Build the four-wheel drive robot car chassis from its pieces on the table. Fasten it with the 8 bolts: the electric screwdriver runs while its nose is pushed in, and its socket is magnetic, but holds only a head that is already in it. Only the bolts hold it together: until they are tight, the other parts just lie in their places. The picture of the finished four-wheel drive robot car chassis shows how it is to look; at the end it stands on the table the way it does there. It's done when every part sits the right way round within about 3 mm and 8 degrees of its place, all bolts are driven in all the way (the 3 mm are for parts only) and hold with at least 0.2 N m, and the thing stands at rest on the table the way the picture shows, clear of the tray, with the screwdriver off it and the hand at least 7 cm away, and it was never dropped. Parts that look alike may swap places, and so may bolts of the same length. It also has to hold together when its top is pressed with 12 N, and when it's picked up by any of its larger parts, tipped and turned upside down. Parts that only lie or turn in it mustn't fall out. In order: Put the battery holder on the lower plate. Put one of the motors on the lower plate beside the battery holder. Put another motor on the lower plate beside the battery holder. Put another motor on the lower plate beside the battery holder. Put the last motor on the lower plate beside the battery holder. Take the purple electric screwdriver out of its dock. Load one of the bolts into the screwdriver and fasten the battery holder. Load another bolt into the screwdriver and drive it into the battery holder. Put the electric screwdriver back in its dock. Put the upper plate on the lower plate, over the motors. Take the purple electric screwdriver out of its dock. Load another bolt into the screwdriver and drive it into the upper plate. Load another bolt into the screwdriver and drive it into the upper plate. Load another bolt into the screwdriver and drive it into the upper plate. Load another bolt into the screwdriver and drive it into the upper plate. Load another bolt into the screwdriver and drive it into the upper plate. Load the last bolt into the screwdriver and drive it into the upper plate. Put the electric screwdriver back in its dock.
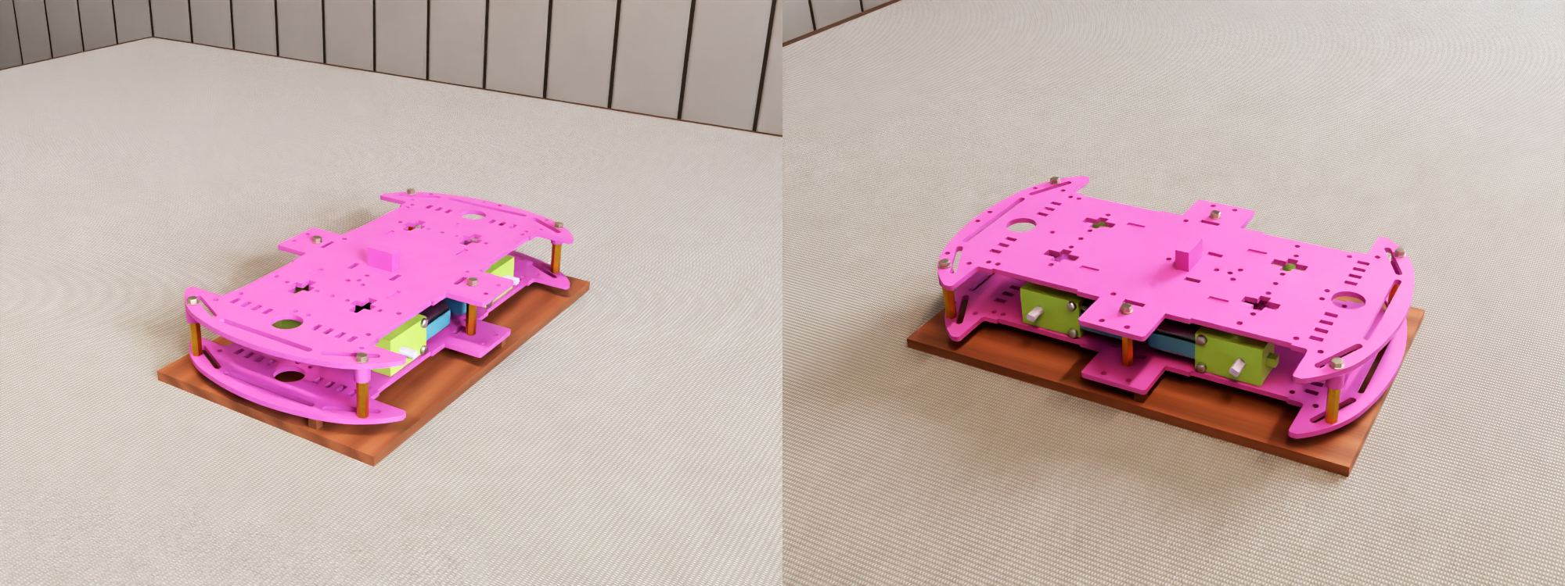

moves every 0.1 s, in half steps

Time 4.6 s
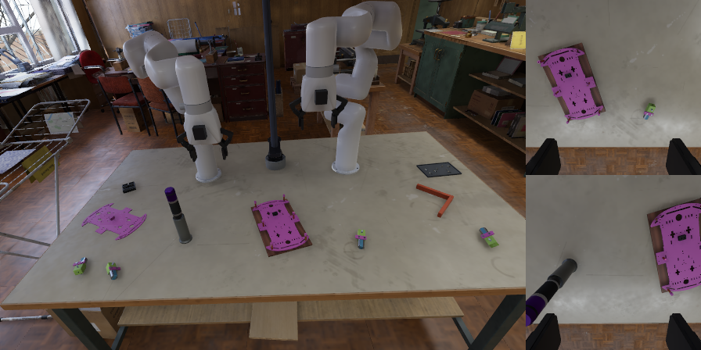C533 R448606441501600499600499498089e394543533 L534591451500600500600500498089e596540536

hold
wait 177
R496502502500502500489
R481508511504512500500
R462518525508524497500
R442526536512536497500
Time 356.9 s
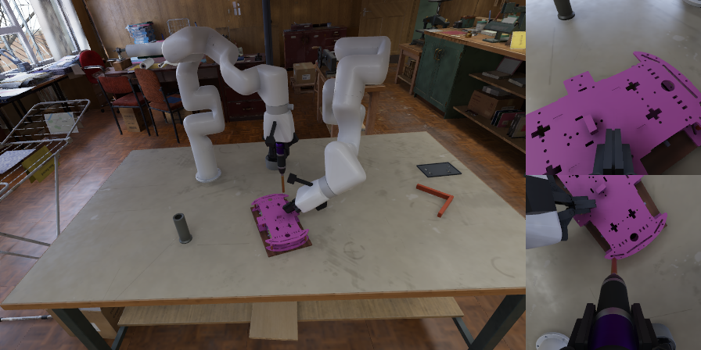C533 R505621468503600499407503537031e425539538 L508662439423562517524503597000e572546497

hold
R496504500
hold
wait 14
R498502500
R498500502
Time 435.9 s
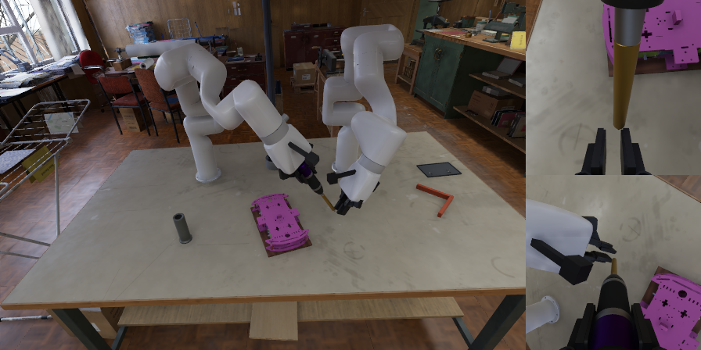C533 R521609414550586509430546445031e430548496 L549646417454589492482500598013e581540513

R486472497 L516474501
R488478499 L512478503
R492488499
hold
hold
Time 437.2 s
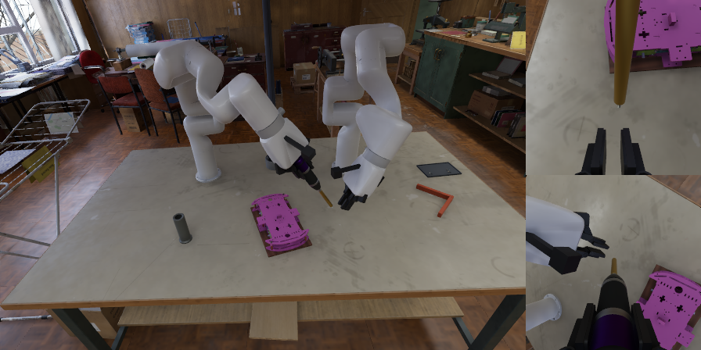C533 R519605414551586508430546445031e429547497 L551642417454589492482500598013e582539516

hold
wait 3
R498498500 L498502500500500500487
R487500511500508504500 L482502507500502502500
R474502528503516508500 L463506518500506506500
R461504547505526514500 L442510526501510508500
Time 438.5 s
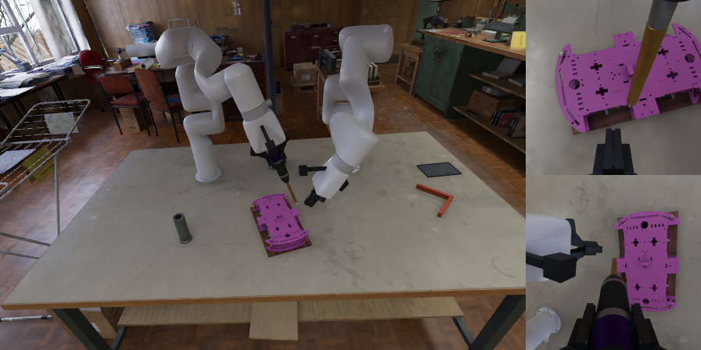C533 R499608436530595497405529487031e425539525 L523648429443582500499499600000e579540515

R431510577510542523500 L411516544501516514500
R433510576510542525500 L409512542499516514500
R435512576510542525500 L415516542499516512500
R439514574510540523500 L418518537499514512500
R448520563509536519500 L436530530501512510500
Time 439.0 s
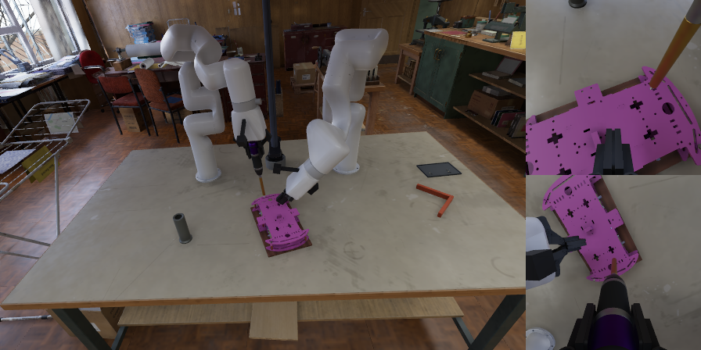C533 R483612454510599497403510523031e422541547 L502651439435576509513500599000e574541510

R459530549507530518500 L457544521501508508500
R476534530505518512500 L481546509
R491534511 L490540505
R500520500 L500524498
R502508500
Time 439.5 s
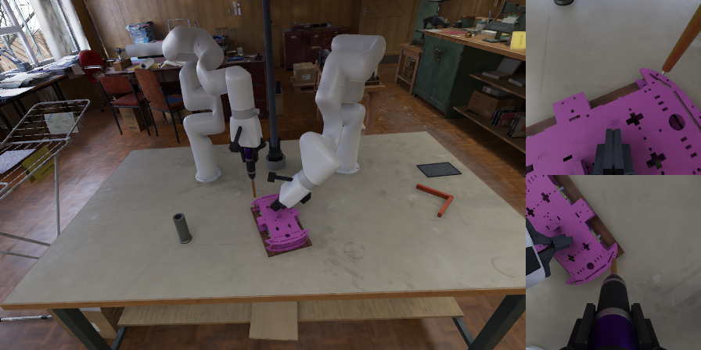C533 R478620461502600500407501537031e422542551 L496661442433573511516500599000e569544502

hold
hold
hold
hold
hold
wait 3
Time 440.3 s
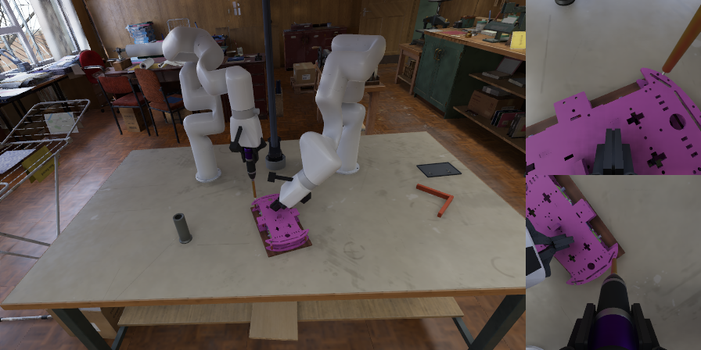C533 R478620461502600500407502537031e422542551 L496661442433573511516500599000e570544502

hold
hold
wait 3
R498500498
R496502494
R493506492
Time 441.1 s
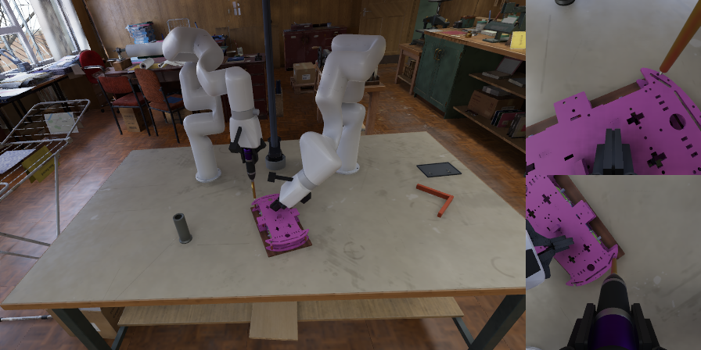C533 R477620460502600500407502537031e422542551 L496661442433573511516500599000e570544502

R496506494
R498504498
R500502498
hold
R500502500
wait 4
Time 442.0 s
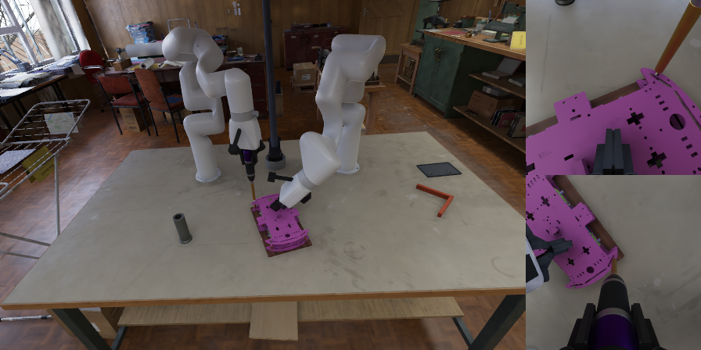C533 R477621459502600500407502537031e422541550 L496661442433573511516500599000e570544502

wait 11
R500500502
hold
R498502502
hold
R498502502
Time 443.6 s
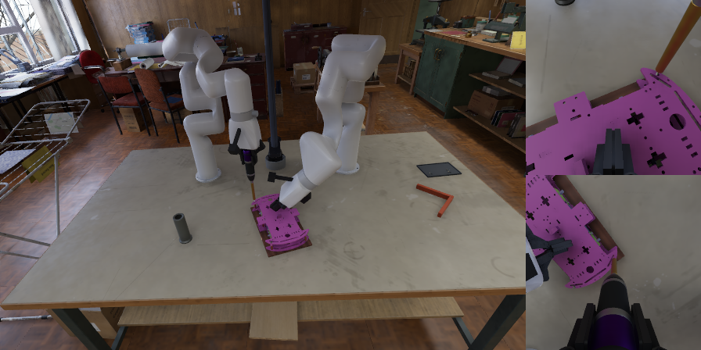C533 R476621460502600500407502537031e422542551 L496661442433573511516500599000e570544502

R498502504
hold
hold
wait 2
R500502498
hold
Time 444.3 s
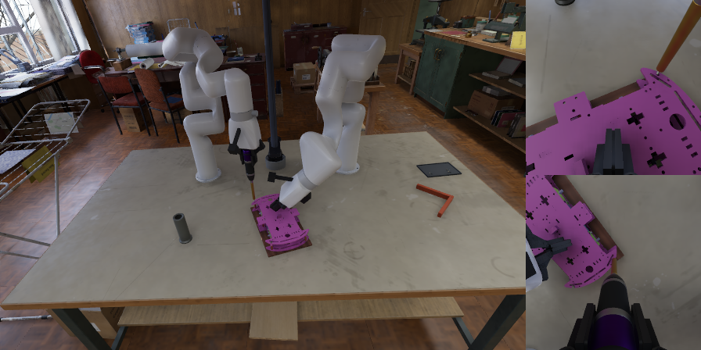C533 R476621460502600500407502537031e422542551 L496661442433573511516500599000e570544502

hold
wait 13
R500500498
R502498498
R504498498
hold
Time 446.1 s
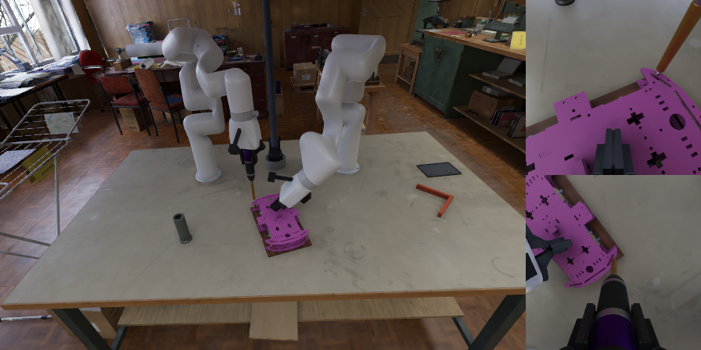C533 R477621460502600500407501537031e422542550 L496661442433573511516500599000e570544502

R504500500
hold
hold
hold
R498496498
R498498498
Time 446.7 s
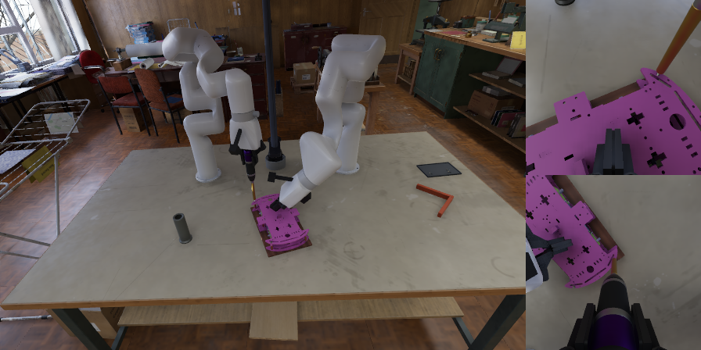C533 R477622460502600500407501537031e423541550 L496661442433573511516500599000e570544502

hold
hold
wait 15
R500500500
R500504500
R500508500
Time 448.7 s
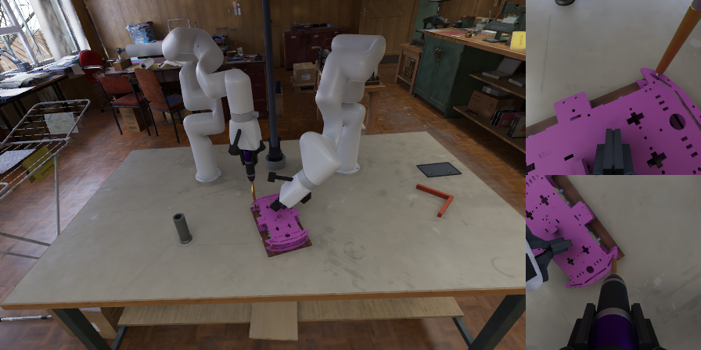C533 R477622460502600500407502537031e422541550 L496661442433573511516500599000e570544502

R500508500
R500506500
R500506500
R500508500
R498508502
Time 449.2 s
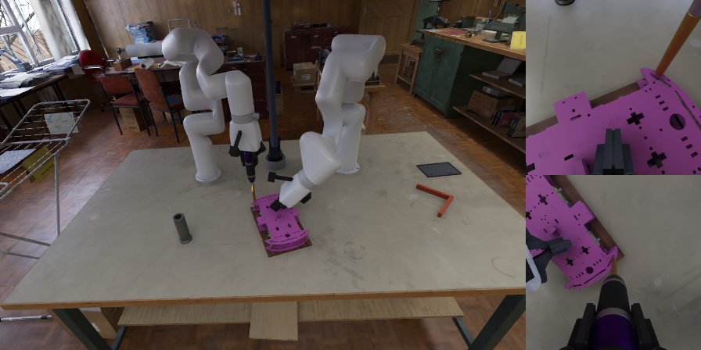C533 R477623460502600501407501537031e423541549 L496661442433573511516500599000e570544502

R498508502
hold
R500508500
hold
hold
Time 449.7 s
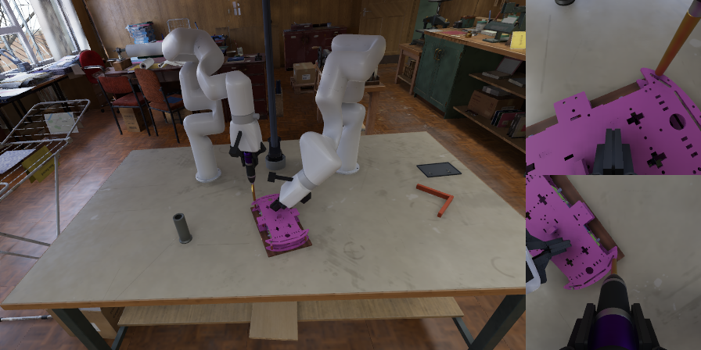C533 R477623460501600501407501537031e423541549 L496661442433573511516500599000e570544502

R498508502
hold
hold
R498508500
hold
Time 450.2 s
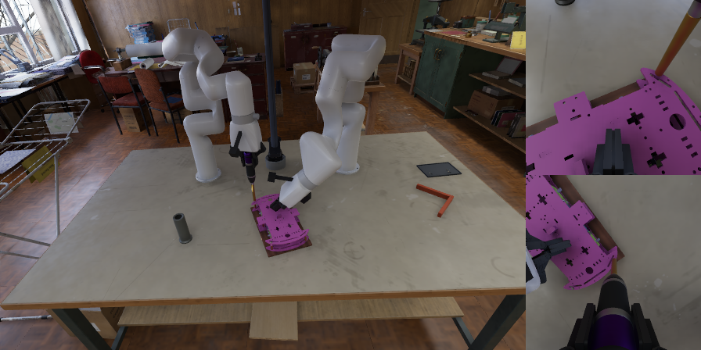C533 R477623460502600501407501537031e423541549 L496661442433573511516500599000e570544502

R498510500
hold
hold
hold
hold
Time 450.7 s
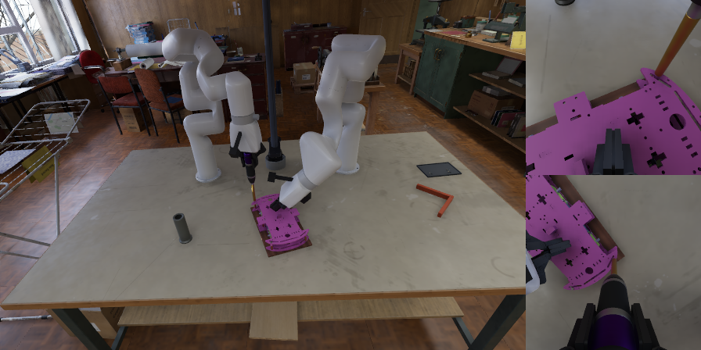C533 R477624460502600501407501537031e423541549 L496661442433573511516500599000e570544502

hold
R500508502
hold
hold
R498508500
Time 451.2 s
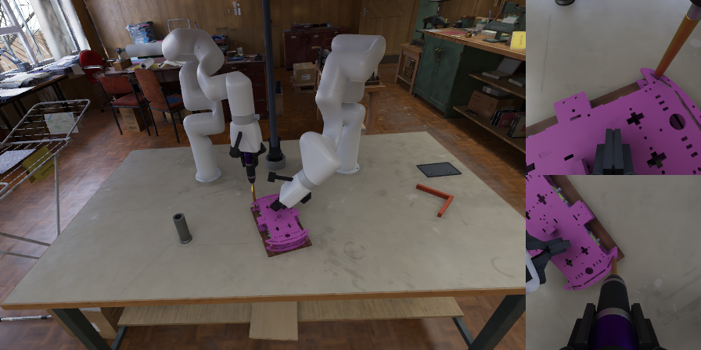C533 R477624460501600501407501537031e423541549 L496661442433573511516500599000e570544502

hold
R498510500
hold
R498508502
hold
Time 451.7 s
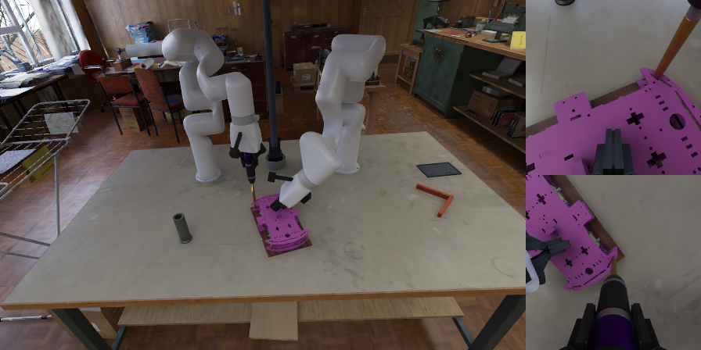C533 R477624460502600501407501537031e423541549 L496661442433573511516500599000e570544502

hold
hold
R500510500
hold
hold
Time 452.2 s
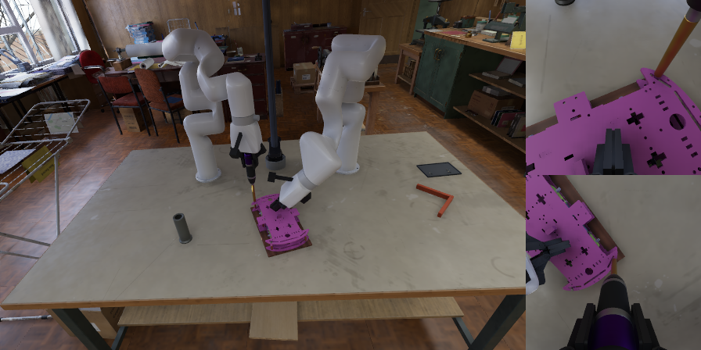C533 R477624460501600501407501537031e423541549 L496661442433573511516500599000e570544502

hold
hold
hold
hold
hold
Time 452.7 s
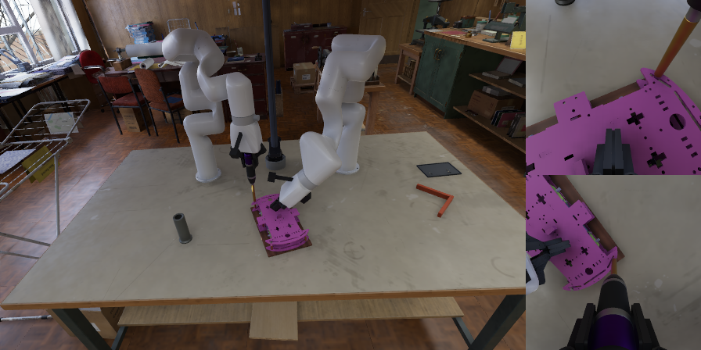C533 R477624460501600501407501537031e423541549 L496661442433573511516500599000e570544502

Re488498497
hold
hold
R498508502
hold
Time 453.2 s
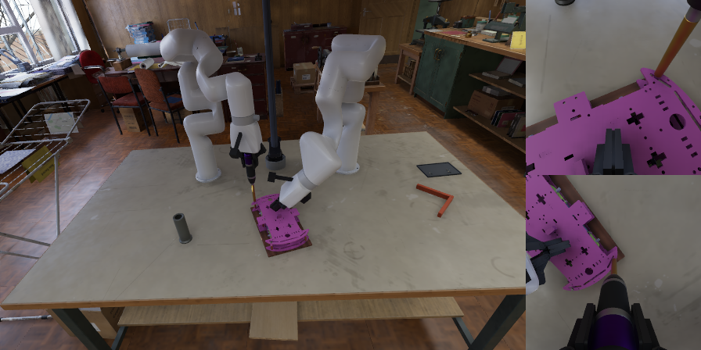C533 R477624460501600501407501537031e421541548 L496661442433573511516500599000e570544502

hold
hold
hold
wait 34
L500502500
L500504500
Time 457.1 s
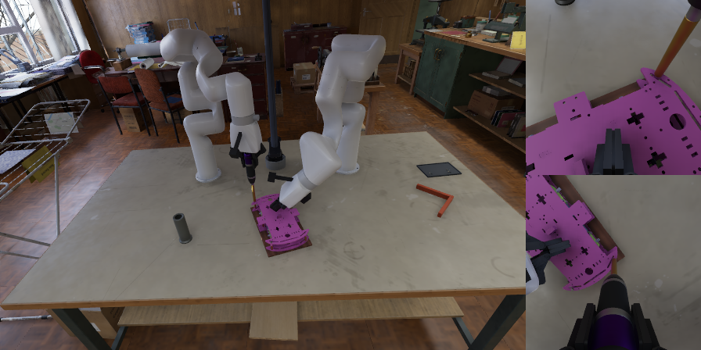C533 R477624460502600500407501537031e421541548 L496661442433573511516500599000e569544502

L500506500
L500506500
R500506500 L500508500
R500498500 L498508500
R500490500 L498508500
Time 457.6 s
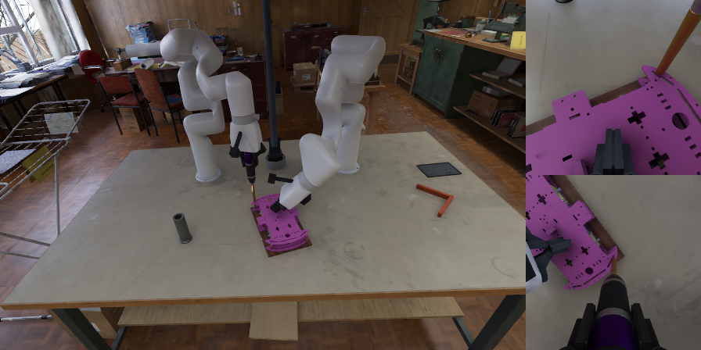C533 R477624460501600501407501537031e421541548 L496663442433573511516500599000e569545501

R498484500
R498472500
R500454500
R500450500
R502450500
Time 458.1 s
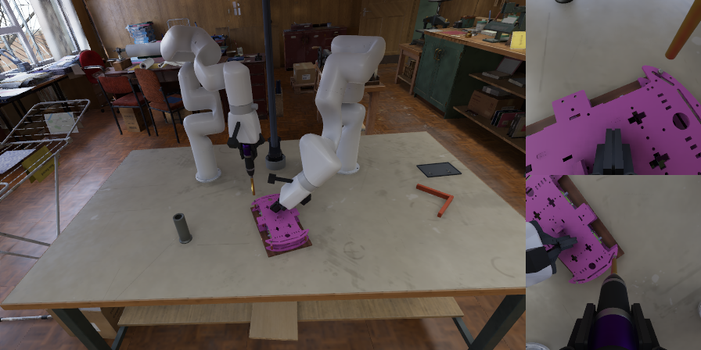C533 R477616460502600500407502537031e421542551 L496663442433573511516500599000e569545500

R500464500 L500504502
R500478500 L500482502
R502492496 L504456504500502498500
R517498483502500494500 L518430505498502498500
R536496464501500488500 L541424513498502496508
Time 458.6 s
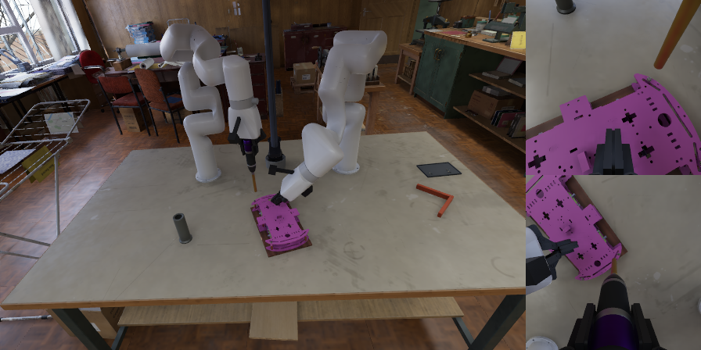C533 R479611457505600500407504537031e421541549 L499653443434574511517501599000e572542507

R551496447503500484500 L563426520498504494500
R562498436503500478500 L580432523497506492500
R569500427502500476500 L590438526497506490500
R569500423502500476500 L584442529497506490500
R573498423502500474500 L586440527497506490500
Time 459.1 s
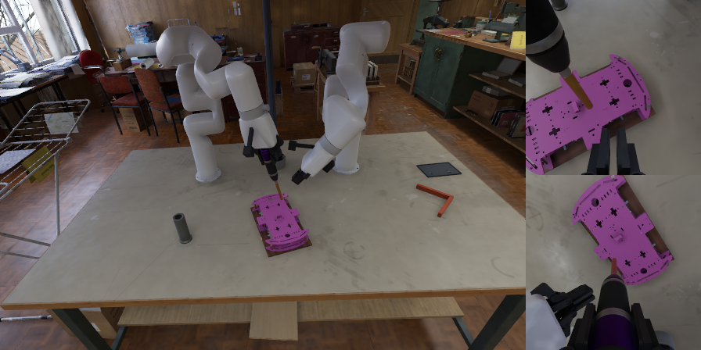C533 R496611439524597504409521537031e424539529 L520635450440579510521503598006e584539531

R575496421502500474500 L590438524497506490500
R577494425502500474500 L588436524497506490500
R580492429502502474500 L586434525497506490500
R572492435502502474500 L582434527497506490500
R564494442503500478500 L580434527497506490500
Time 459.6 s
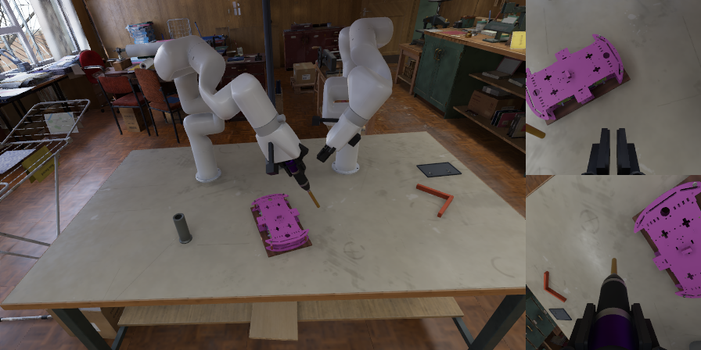C533 R515610420545589506416539538031e428543506 L542618456446584509525506597006e589544553

R547496453501500482500 L578432527497506490500
R534496468501500488500 L582434529497506490500
R517494485499500492500 L588442530497508490500
R506498496 L594454532497508488500
L598466532495508486500e490516527
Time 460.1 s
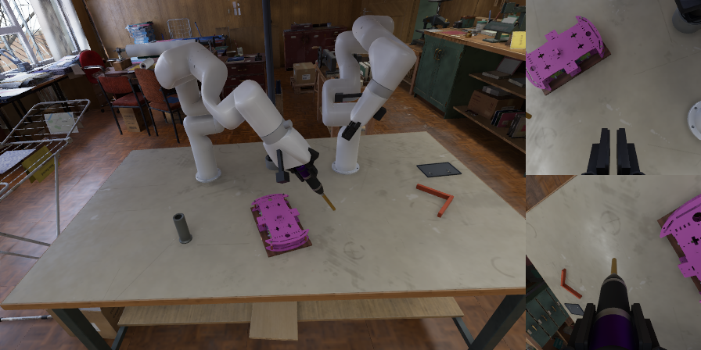C533 R521609414551586507420545538031e430547497 L562605464454588508530507595006e590550565

L604472531495508486500
L604486533495508484500
L604498533495508484500
L604508535493510482500
L602512535493510482500
